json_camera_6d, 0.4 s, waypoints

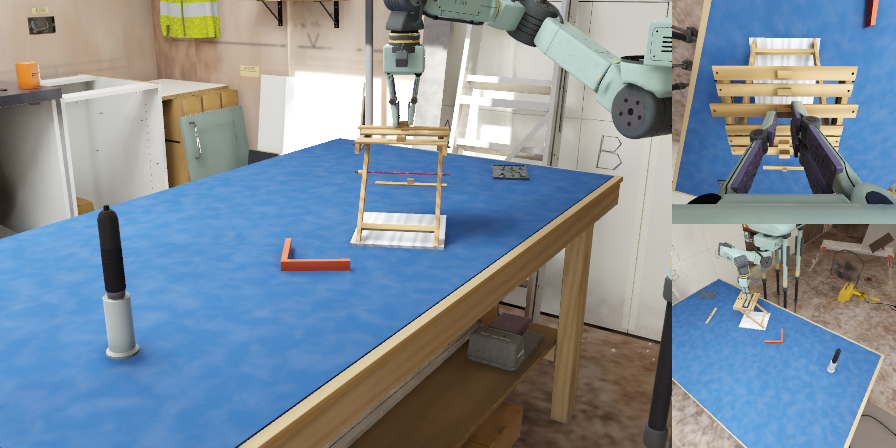R 143 -228 1565, 1 95 32, -99 -4 16, 17. Base. Camera 529, -1 -95 -32
{"arm": {"position": [0.143, -0.228, 1.565], "rotation": [-0.162, 0.314, -0.936, -0.987, -0.038, 0.158], "gripper": 0.017}, "base": [0.000, 0.000, 0.000]}

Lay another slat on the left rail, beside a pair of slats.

{"arm": {"position": [0.142, -0.210, 1.570], "rotation": [-0.162, 0.313, -0.936, -0.987, -0.038, 0.158], "gripper": 0.011}, "base": [0.000, 0.000, 0.000]}
